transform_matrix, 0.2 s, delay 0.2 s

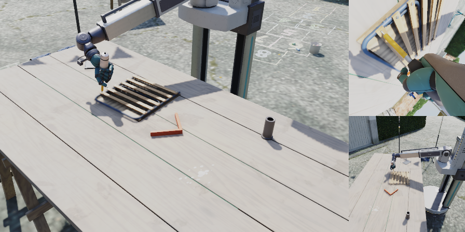R 808 64 115, 63 69 -35, -76 47 -45, 0, tips 36 65 102, 19 31 74, 5 28 74, -8 26 69, -21 27 69. Base. Camera 1573 1208 853, -61 -56 -56, -69 73 1
matrix: 0.147 -0.760 0.634 0.808 -0.548 0.471 0.691 0.064 -0.823 -0.449 -0.347 0.115; gripper: 0.000; thumb: 0.036 0.065 0.102; index: 0.019 0.031 0.074; middle: 0.005 0.028 0.074; ring: -0.008 0.026 0.069; little: -0.021 0.027 0.069
base: 0.000 0.000 0.000

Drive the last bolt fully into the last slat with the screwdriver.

matrix: 0.150 -0.757 0.636 0.808 -0.419 0.533 0.735 0.049 -0.895 -0.377 -0.237 0.125; thumb: 0.034 0.068 0.100; index: 0.020 0.030 0.063; middle: 0.006 0.028 0.073; ring: -0.008 0.029 0.054; little: -0.018 0.029 0.046
